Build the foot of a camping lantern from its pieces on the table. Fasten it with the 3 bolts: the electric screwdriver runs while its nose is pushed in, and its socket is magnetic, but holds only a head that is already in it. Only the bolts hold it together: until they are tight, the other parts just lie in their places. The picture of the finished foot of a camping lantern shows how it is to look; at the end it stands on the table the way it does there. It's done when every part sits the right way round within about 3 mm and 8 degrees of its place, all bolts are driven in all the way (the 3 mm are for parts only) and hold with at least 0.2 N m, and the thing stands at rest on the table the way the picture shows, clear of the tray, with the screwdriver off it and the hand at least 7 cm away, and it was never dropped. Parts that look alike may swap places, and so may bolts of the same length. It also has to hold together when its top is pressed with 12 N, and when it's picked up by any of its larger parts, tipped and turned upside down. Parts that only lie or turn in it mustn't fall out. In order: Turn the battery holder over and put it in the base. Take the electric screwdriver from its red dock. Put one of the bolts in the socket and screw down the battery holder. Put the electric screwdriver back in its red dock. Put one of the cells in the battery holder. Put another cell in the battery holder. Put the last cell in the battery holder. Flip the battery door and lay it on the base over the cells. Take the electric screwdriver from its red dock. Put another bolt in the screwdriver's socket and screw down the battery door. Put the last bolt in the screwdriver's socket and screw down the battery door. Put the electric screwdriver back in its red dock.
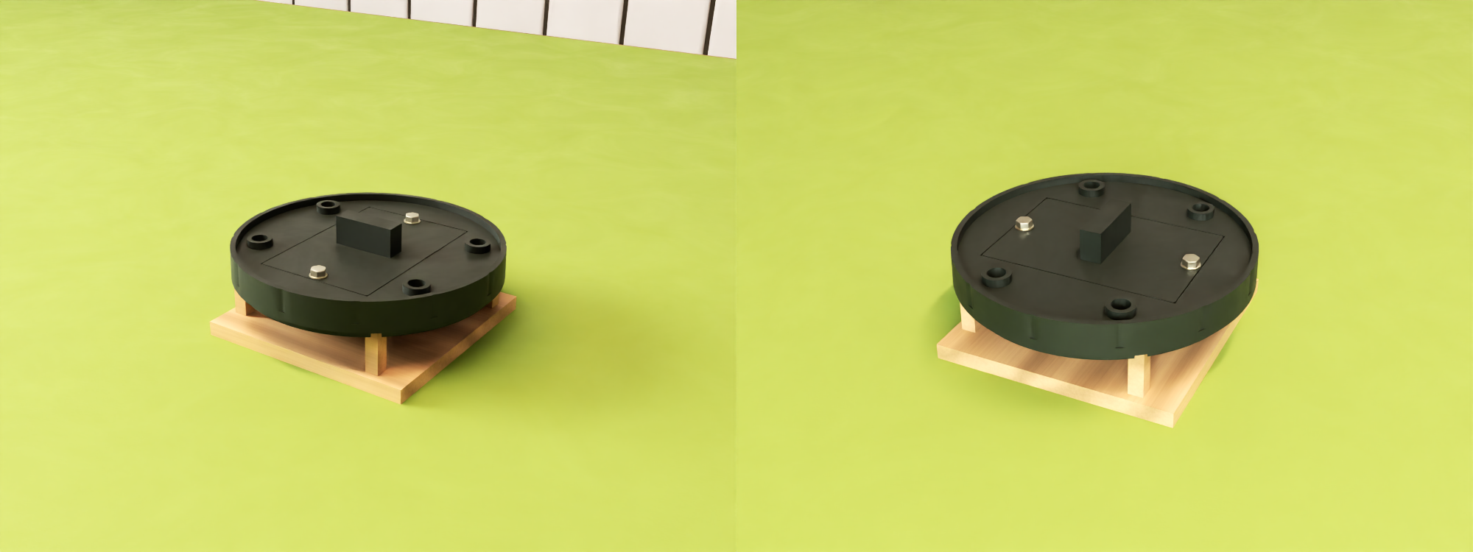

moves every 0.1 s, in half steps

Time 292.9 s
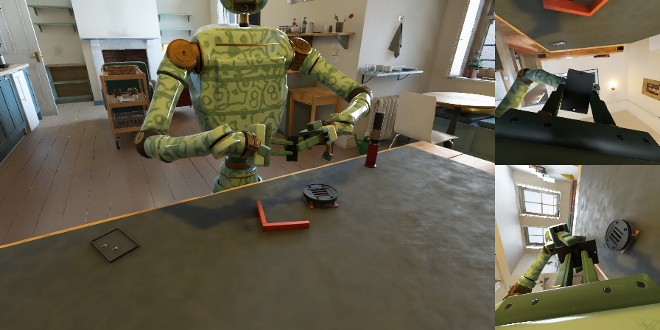C524 R527572440587526542493591459007e420573456 L527571441419516444549467419048e609554534

hold
R500498502
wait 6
L500500500500500500516
hold
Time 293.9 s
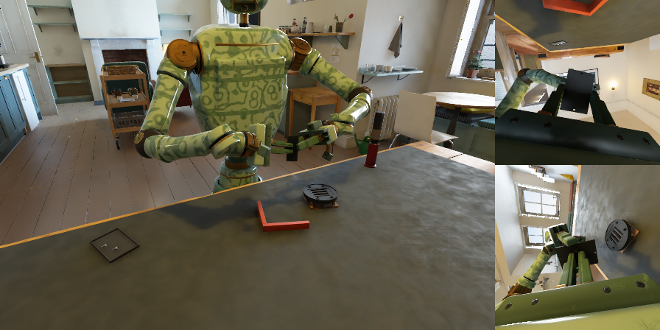C524 R527572440587526542492591459006e420573456 L528571441419516444549467419050e608554534

R498498502500500498500
R498500500
L502498504
L509496509
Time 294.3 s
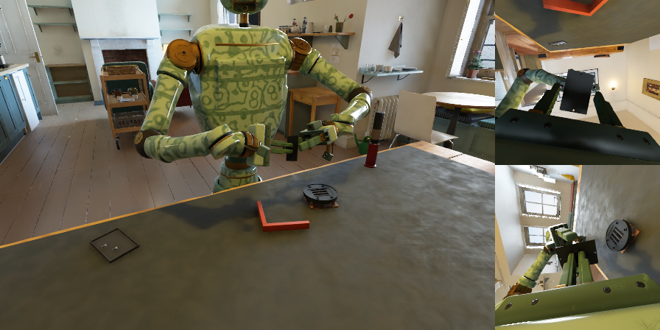C524 R527572440587526542493591459006e420573456 L528571441419516444549467419064e609554534

L520494516
L533494524
L538494528
L531494522
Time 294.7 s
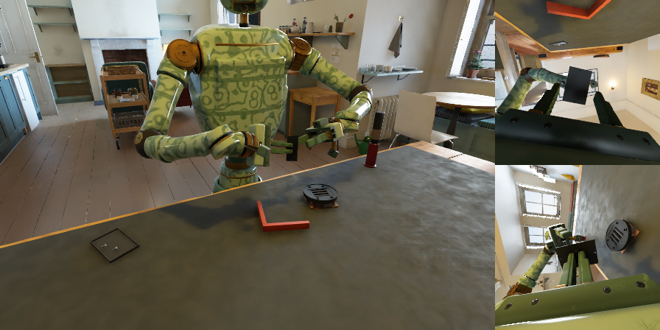C524 R527572440587526542493591459006e420573456 L534570445419517444549467419064e611553541

L520496514
L509500507
hold
L500498500
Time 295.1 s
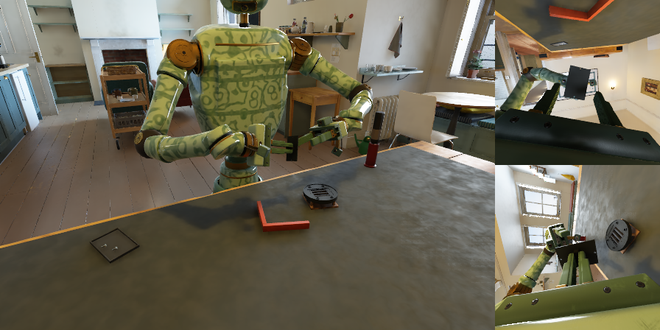C524 R527572440587526542493591459006e420573456 L537570447419516444549467419064e612553543

hold
hold
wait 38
R502502502499502504500 L504498503504500500500
R506508501499502508500 L511496511510498499500
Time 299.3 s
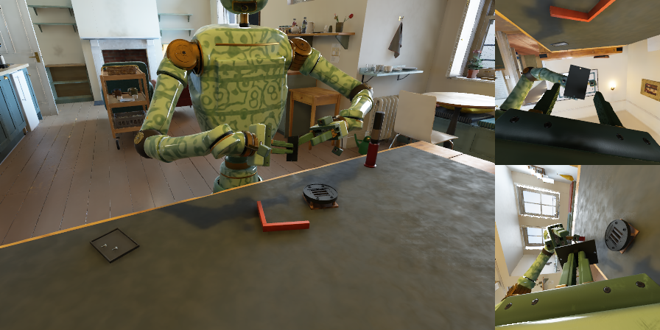C524 R527572440587528541491590458006e420573456 L538569447419518444549469419064e613553543

R515518504498504516500 L525494521518496498500
R523528505497508527500 L542494531528492497500
R531538506496512537500 L558494543540488495500
R535550510496516547500 L565492556552486496500
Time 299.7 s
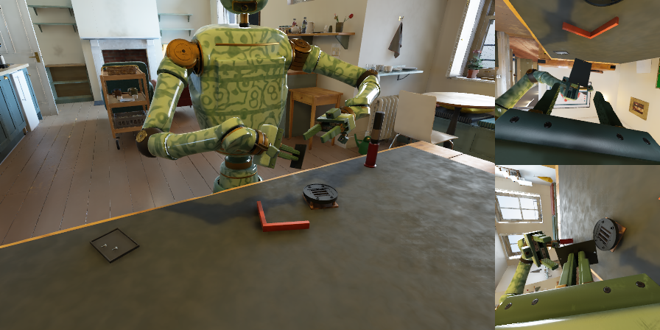C524 R532578441583543536473587458006e423571452 L546568453423530444554484417064e620540549

R538558511494518553500 L574488563558484495500
R538562513493522555500 L583488566558480493500
R538562511491524556500 L587488568557476491500
R536560512489526556500 L589488570557474491500
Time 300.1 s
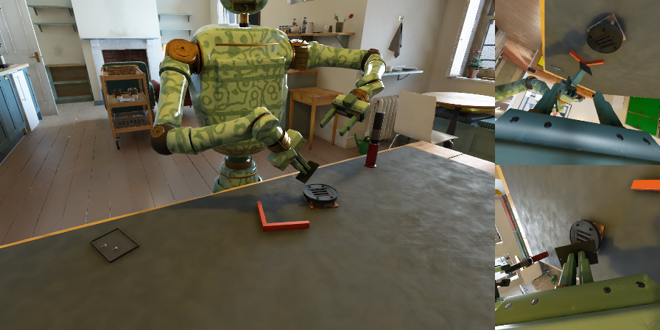C524 R542593444560578520432562462006e436566445 L565566469435559452568518429064e624521562

R533556510489526556500 L587486570557470489500
R533552510488528552500 L583486572555468487500
R535546510486528548500 L586486574551464486500
R536538512486526546500 L588486574551462486500
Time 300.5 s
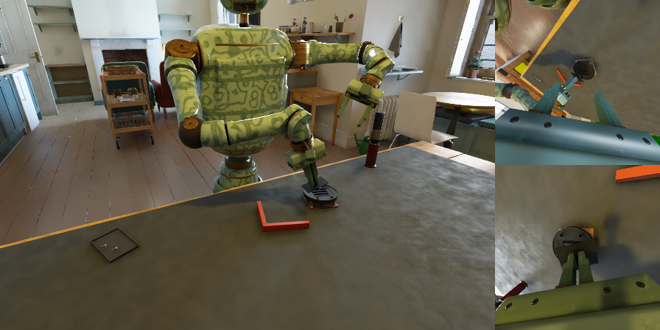C524 R549604446528596503408528474006e458560443 L584563484452580464585534460064e623514575

R534526512485522540500 L587484572548460484500
R528516511488518530500 L583484568544460482500
R517510510491514521500 L581486571542458479500
R511504507494510513500 L585492572539456477500
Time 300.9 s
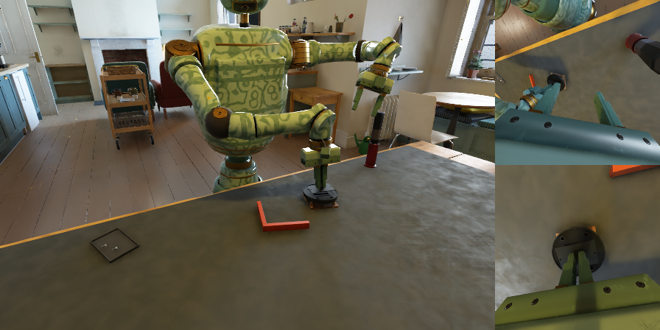C524 R554608448507599493401506485006e477555448 L602560500472594479596529499064e621513584

R506500503497504506500 L585498572535454476500
L583500568531454476500
R500500502500500500500 L572498562527460476500
L561496555524468479500
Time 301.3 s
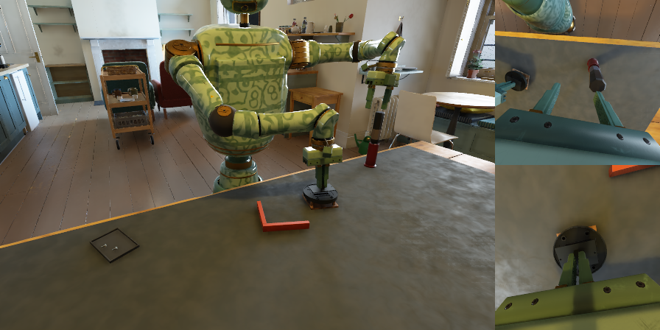C524 R555608449505600492401504486006e479554450 L619560514492599494594510534064e619513589

L545498541518476484500
L531498524513484488500
L518498514507490493500
hold
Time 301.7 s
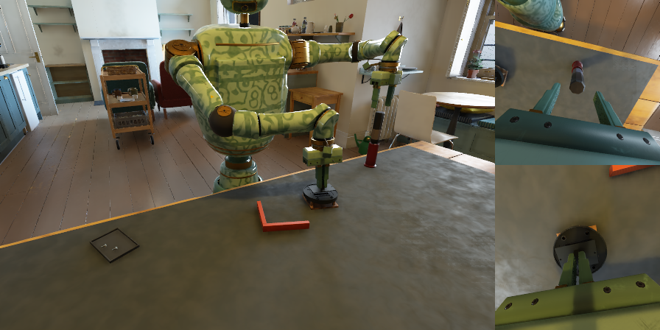C524 R555608449506600492401504486006e479554450 L625560519499600501589501545064e619514591

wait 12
R498500500
hold
R498504500
R498506498
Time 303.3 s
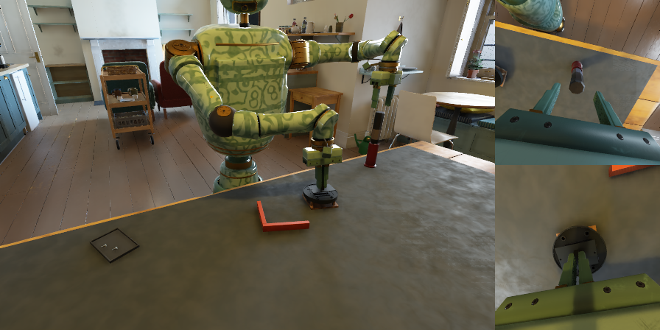C524 R555609449506600492401504486006e479554450 L625560519499600501590500544064e619514591

R498506498
R500506500
R500508500
R500506500
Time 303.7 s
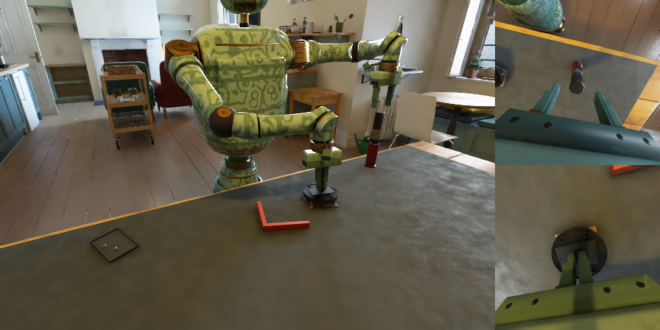C524 R555610448505600492401504486006e479555450 L625560519499600501590500544064e619514591

R500504500
R500504502
hold
hold
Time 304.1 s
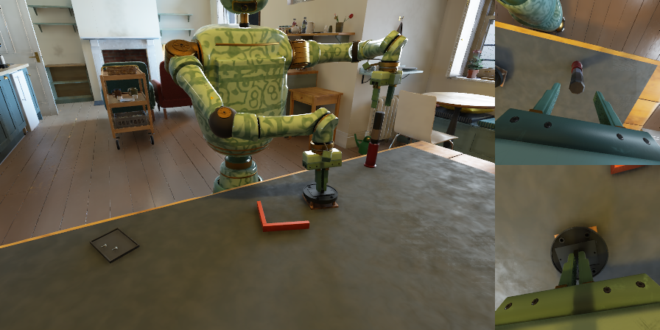C524 R555611449505600492401504486006e479555450 L625560519499600501590500544064e619514591

R498500502 L500500500
R499500504502500500500
hold
R499500504504500501500
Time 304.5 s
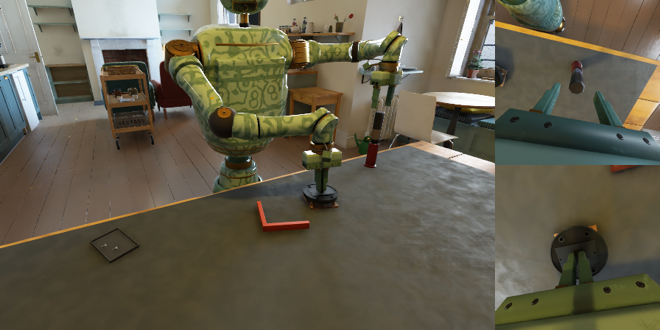C524 R555611449505600493401504486006e479555450 L625560519499600501590500544064e619514591

R499500504506500501500
R498500502508500501500
R498500502508500501500
R498500502506500499500
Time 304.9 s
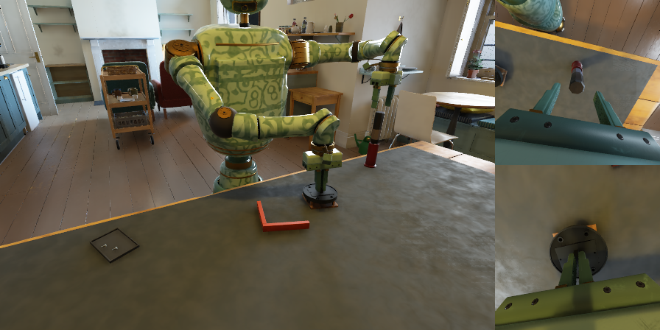C524 R555611449504600499401504486006e479555451 L625560519499600501590500544064e619514591

R498500500504500500500
hold
R498500498
R498500498500500502500
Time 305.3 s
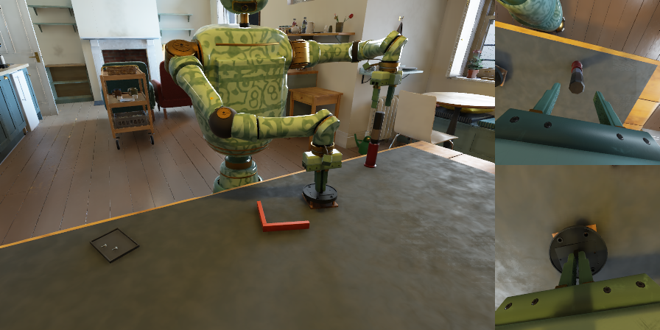C524 R554612449504600500401504486006e479555450 L625560519499600501590500544064e619514591

R496502499
R498500500499500504500
R498500500499500506500
R498502500
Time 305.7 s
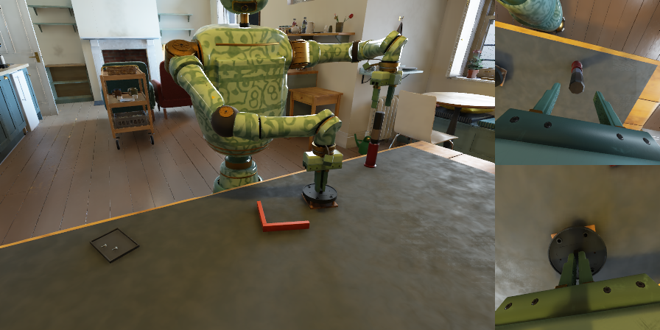C524 R554612449501600500401501486006e481554451 L625560519499600501590500544064e619514591

R498502500499500504500
hold
R500500500500500502500
R500500500
